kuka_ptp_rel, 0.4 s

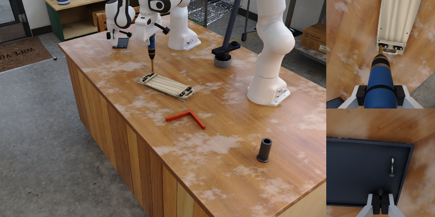R joints -25 23 -4 151 13 5 -12, 408 -578 16, 1 -1 -100, 49 87 0, 2. L joints 29 17 26 115 -9 52 -1, 414 -114 223, -2 2 -100, 87 49 -1, 36. Camera 1173 1180 917, -43 -67 -60, -84 55 -2

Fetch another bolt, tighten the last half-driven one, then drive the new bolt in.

R: GRIP(0.2)
L: PTP_REL {A1 0.27, A2 0.22, A3 -0.08, A4 -0.31, A5 -0.28, A6 0.68, A7 0.53}
L: GRIP(0.0)
